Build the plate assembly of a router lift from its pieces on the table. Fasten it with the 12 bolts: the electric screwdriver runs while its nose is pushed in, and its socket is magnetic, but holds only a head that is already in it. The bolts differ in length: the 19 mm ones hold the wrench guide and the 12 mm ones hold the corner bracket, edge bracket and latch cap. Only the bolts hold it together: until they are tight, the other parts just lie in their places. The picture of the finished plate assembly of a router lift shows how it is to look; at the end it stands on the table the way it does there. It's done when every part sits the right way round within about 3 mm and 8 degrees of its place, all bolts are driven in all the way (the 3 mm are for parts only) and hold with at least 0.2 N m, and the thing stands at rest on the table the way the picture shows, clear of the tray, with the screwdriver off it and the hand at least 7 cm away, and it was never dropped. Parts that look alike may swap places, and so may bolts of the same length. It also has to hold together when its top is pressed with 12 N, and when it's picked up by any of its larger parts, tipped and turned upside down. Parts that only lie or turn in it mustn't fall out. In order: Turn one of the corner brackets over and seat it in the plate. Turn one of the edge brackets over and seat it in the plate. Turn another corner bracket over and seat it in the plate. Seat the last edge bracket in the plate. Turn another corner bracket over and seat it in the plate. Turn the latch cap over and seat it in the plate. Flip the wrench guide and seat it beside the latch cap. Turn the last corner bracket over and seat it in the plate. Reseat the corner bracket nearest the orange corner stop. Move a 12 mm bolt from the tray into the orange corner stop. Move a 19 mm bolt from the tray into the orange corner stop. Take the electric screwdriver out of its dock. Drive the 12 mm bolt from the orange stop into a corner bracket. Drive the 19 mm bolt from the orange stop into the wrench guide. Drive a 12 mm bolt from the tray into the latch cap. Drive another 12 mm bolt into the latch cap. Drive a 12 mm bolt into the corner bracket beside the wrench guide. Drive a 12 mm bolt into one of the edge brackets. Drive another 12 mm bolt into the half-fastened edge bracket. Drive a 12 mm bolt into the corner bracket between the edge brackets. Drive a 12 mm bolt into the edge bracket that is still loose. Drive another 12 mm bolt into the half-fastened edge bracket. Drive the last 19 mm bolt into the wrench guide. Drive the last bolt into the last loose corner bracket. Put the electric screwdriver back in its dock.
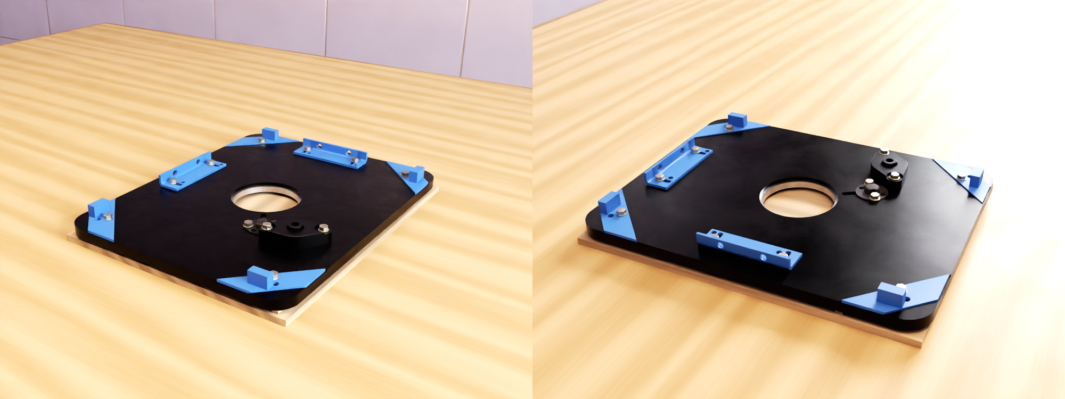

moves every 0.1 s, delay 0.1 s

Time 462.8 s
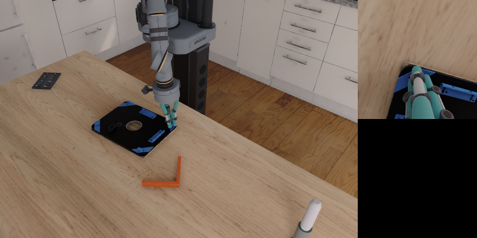C540 R494717499510600502543497410010e480596533

R500501500
R500501501
hold
R500501500
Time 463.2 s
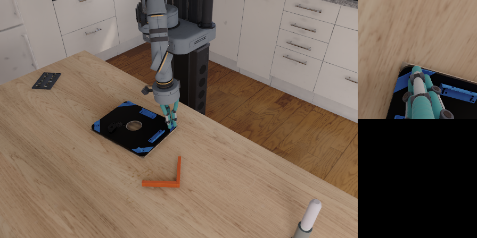C540 R494717499510600502543497410010e480596533

R500501500
R500500500
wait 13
R499500500
R498501500
R497501500
R497501499
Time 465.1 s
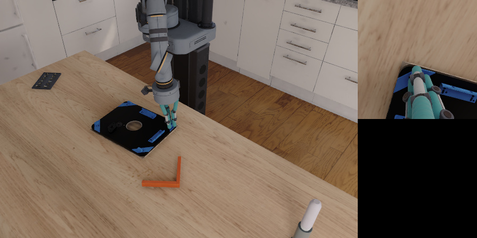C540 R494717499510600502542497410010e480596533

R498502500500500502500
R498502500499500504500
R498501500499500506500
R498501500499500506500
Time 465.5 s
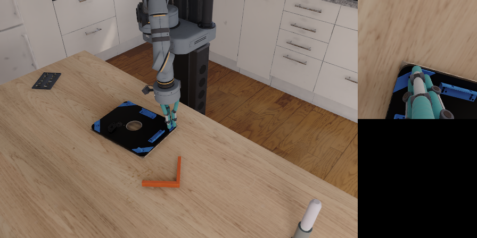C540 R494717499505600501543498410010e482596533

R499502500499500506500
R499502500499500505500
R499501500
R499501500500500501500
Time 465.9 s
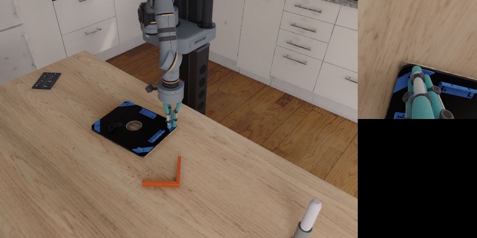C540 R494717499498600499543500410010e486596533

R500501500
R500501500500500499500
hold
hold
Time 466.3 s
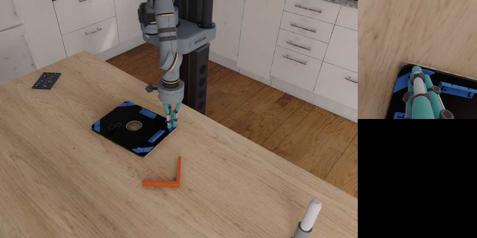C540 R494717499499600499543500410010e486596533

hold
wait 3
Re496503502
R500501500501500500514
hold
